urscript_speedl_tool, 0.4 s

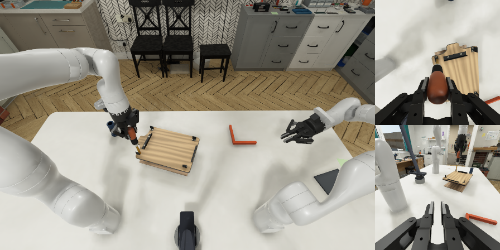R 442 613 432, -92 23 -32, -33 0 94, 13. L -235 558 421, 3 100 -1, 51 -1 86, 34. Camera 1581, 0 77 63, 100 0 0

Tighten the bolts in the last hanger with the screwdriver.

speedl(in_tool([0.000, 0.000, 0.000, 0.00, 0.00, 0.00]), a=5) # right
rq_move(216) # right
speedl(in_tool([0.001, 0.000, -0.013, 0.00, 0.00, 0.00]), a=5) # left
rq_move(255) # left
